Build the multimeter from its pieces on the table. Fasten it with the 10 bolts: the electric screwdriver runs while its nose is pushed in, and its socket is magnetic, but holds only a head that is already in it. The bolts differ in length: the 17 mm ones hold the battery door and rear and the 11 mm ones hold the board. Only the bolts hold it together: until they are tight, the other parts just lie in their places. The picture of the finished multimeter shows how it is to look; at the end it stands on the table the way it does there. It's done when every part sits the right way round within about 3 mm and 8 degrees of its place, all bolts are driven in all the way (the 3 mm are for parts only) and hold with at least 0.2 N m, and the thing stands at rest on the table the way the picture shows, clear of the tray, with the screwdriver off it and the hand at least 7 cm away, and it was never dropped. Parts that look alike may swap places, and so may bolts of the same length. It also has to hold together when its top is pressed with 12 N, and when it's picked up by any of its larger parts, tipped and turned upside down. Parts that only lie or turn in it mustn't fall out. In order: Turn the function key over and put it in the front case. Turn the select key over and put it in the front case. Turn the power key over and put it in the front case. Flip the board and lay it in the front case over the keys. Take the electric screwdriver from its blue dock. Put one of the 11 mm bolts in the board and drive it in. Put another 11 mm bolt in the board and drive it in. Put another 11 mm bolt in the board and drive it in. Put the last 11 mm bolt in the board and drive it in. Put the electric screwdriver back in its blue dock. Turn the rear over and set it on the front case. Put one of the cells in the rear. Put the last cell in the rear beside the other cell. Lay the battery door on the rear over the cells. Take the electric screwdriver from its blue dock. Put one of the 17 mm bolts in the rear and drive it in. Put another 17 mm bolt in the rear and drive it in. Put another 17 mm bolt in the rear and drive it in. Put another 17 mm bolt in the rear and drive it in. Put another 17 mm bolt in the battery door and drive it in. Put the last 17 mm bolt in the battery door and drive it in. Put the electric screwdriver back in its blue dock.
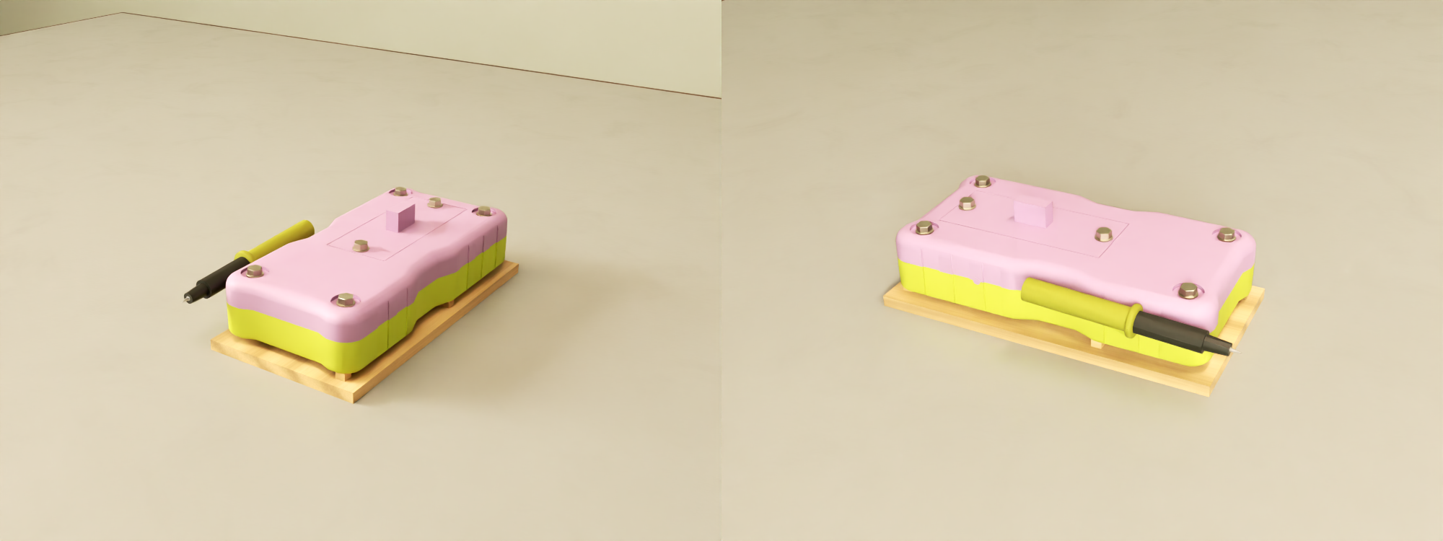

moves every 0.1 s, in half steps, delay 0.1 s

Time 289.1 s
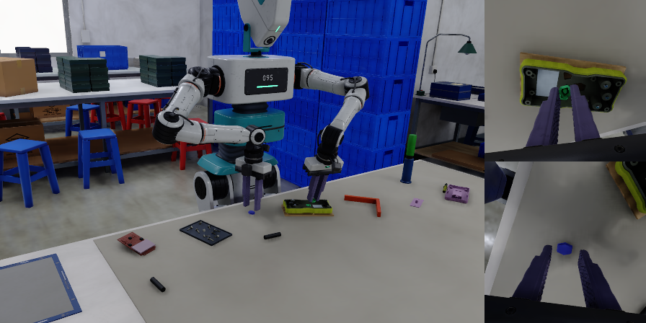C518 R512654601499600502576502435040e443574570 L565647607489596526405498468017e607552649

L497512491466544495500
R500498500 L495506493476532498500
L499504498485520501500
hold
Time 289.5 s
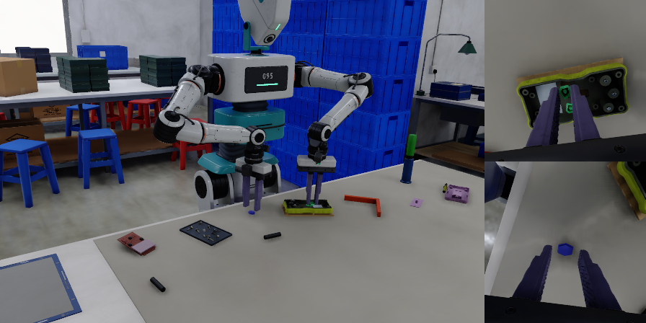C518 R512654601499600502576502435040e443574570 L564651606498600504400498502017e611550652

hold
hold
hold
hold
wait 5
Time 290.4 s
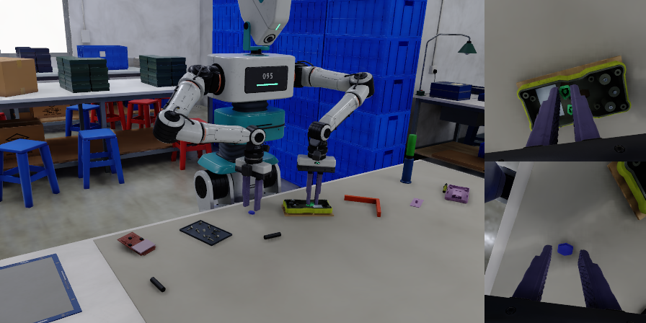C518 R512654601499600502576502435040e443574570 L564651606498600501400497505017e612549653

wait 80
L500502500497500499500
L500504500492500501500
L500506500486500503500
L500510500482502504500
